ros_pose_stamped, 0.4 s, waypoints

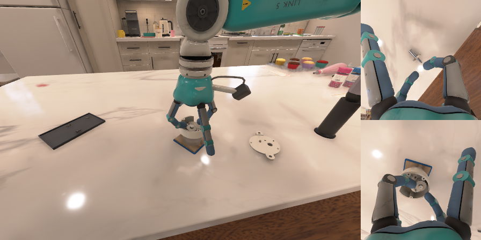R 416 -56 65, 4 0 -100, -25 97 -1, 27, tips 0 -20 111, 90 0 114, 0 20 111, -93 0 111. L 282 417 58, -3 0 -100, -27 -96 1, 17, tips 0 15 111, 96 0 108, 0 -15 111, -96 0 109. Base. Head -5 35. Camera 165 -7 260, 82 -7 -57, -8 -100 0
right_pose: {position: {x: 0.4158, y: -0.0565, z: 0.0654}, orientation: {x: -0.127, y: 0.992, z: -0.003, w: 0.018}}
right_gripper: {position: 0.0265}
right_thumb: {thumb_x: 0.0000, thumb_y: -0.0204, thumb_z: 0.1111}
right_index: {index_x: 0.0904, index_y: 0.0000, index_z: 0.1136}
right_middle: {middle_x: 0.0000, middle_y: 0.0195, middle_z: 0.1109}
right_ring: {ring_x: -0.0933, ring_y: 0.0000, ring_z: 0.1112}
left_pose: {position: {x: 0.2817, y: 0.4169, z: 0.0583}, orientation: {x: 0.990, y: -0.137, z: -0.017, w: 0.000}}
left_gripper: {position: 0.0168}
left_thumb: {thumb_x: 0.0000, thumb_y: 0.0151, thumb_z: 0.1111}
left_index: {index_x: 0.0965, index_y: 0.0000, index_z: 0.1084}
left_middle: {middle_x: 0.0000, middle_y: -0.0151, middle_z: 0.1108}
left_ring: {ring_x: -0.0956, ring_y: 0.0000, ring_z: 0.1087}
base: {forward: 0.0000, left: 0.0000, turn_left: 0.000}
head: {pan: -0.085, tilt: 0.612}

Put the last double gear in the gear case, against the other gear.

right_pose: {position: {x: 0.4140, y: -0.0563, z: 0.1062}, orientation: {x: -0.127, y: 0.992, z: -0.003, w: 0.018}}
right_gripper: {position: 0.0432}
right_thumb: {thumb_x: 0.0000, thumb_y: -0.0285, thumb_z: 0.1111}
right_index: {index_x: 0.0947, index_y: 0.0000, index_z: 0.1095}
right_middle: {middle_x: 0.0000, middle_y: 0.0279, middle_z: 0.1112}
right_ring: {ring_x: -0.0953, ring_y: 0.0000, ring_z: 0.1092}
left_gripper: {position: 0.0171}
left_thumb: {thumb_x: 0.0000, thumb_y: 0.0152, thumb_z: 0.1111}
left_index: {index_x: 0.0965, index_y: 0.0000, index_z: 0.1085}
left_middle: {middle_x: 0.0000, middle_y: -0.0154, middle_z: 0.1110}
left_ring: {ring_x: -0.0959, ring_y: 0.0000, ring_z: 0.1084}
head: {pan: -0.082, tilt: 0.612}
